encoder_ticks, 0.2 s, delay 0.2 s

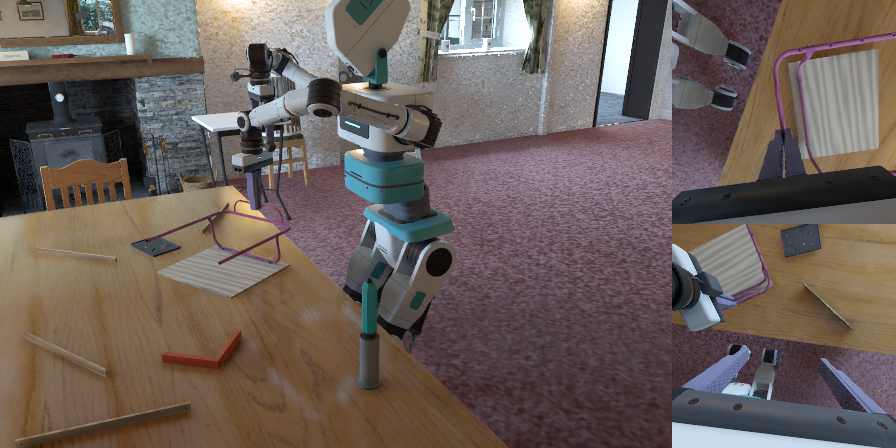R joints 131 49 -103 112 -58 98 -118, 371 -209 1085, 0 0 -100, 0 -100 0, 128. L joints 112 1 -116 80 -62 71 9, 464 -29 913, 0 0 -100, 86 51 0, 5. Torso joints 327. Base. Camera 942 1620 1477, -39 -85 -35, -91 42 -2
3541,2606,880,3321,1385,3162,706,128,3323,2064,728,2954,1340,2857,2148,5,327,0,0,2048

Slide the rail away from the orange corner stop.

3541,2606,880,3320,1385,3161,706,128,3323,2063,729,2952,1340,2859,2142,34,327,0,0,2048
